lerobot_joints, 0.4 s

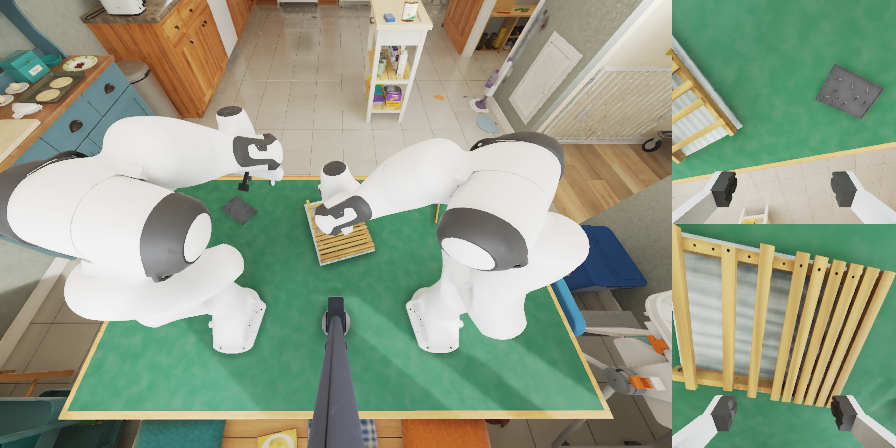R joints 102 12 -51 142 14 32 103, 369 -3 900, 1 -3 -100, -90 -44 0, 80. L joints -37 -19 47 148 19 47 -18, 479 289 1000, 0 0 -100, 22 97 0, 80. Head 0 60. Camera -93 0 1656, 50 0 -87, 0 -100 0
{"right_j1.pos": 102.0, "right_j2.pos": 11.6, "right_j3.pos": -50.8, "right_j4.pos": 142.0, "right_j5.pos": 13.7, "right_j6.pos": 32.3, "right_j7.pos": 103.5, "right_grip.pos": 99, "left_j1.pos": -37.1, "left_j2.pos": -19.2, "left_j3.pos": 47.3, "left_j4.pos": 147.8, "left_j5.pos": 19.2, "left_j6.pos": 47.1, "left_j7.pos": -17.8, "left_grip.pos": 99, "pan.pos": -0.1, "tilt.pos": 60.0}

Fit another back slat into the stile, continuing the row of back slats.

{"right_j1.pos": 102.0, "right_j2.pos": -9.8, "right_j3.pos": -55.3, "right_j4.pos": 142.2, "right_j5.pos": -14.9, "right_j6.pos": 44.9, "right_j7.pos": 97.0, "right_grip.pos": 99, "left_j1.pos": -37.1, "left_j2.pos": -19.3, "left_j3.pos": 47.3, "left_j4.pos": 147.8, "left_j5.pos": 19.2, "left_j6.pos": 47.1, "left_j7.pos": -17.7, "left_grip.pos": 99, "pan.pos": -0.1, "tilt.pos": 60.1}
